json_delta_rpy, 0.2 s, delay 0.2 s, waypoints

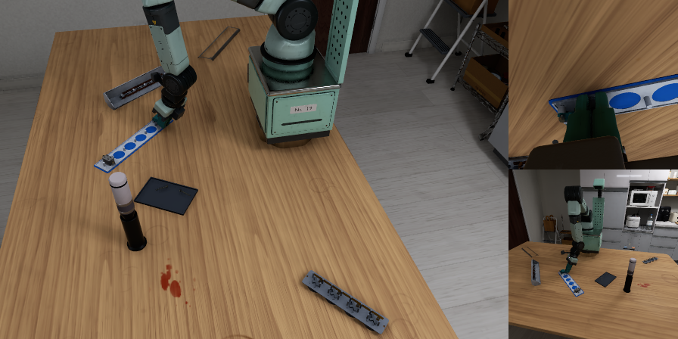R 386 -84 24, 30 -34 -89, 74 68 -1, 6. Camera 345 1025 859, -17 -70 -70, -98 22 2

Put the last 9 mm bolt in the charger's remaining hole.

{"arm": {"position": {"x": 0.0, "y": 0.0, "z": -1.9}, "rotation": {"roll": -0.2, "pitch": 0.0, "yaw": -0.2}, "grip": 0.00}}
